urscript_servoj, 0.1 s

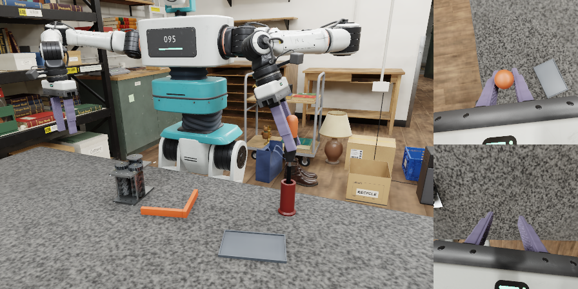R joints 110 64 -116 119 -86 79 59, 391 -290 178, 0 0 -100, -11 -99 0, 60. L joints 97 89 -99 127 71 -102 127, 322 479 199, 0 38 -92, 100 0 0, 31. Torso joints 383. Base. Camera 1063 647 451, -84 -44 -32, -45 89 -3
servoj([1.9237, 1.1168, -2.0248, 2.0751, -1.5026, 1.3839, 1.0291]) # right
rq_move(136) # right
servoj([1.6940, 1.5521, -1.7313, 2.2244, 1.2380, -1.7856, 2.2202]) # left
rq_move(193) # left
set_torso([0.383])
set_base([0.000, 0.000, 0.0000])

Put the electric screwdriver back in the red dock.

servoj([1.9236, 1.1176, -2.0250, 2.0753, -1.5029, 1.3836, 1.0287]) # right
servoj([1.6339, 1.5445, -1.7666, 2.2192, 1.1847, -1.7134, 2.2490]) # left
rq_move(255) # left
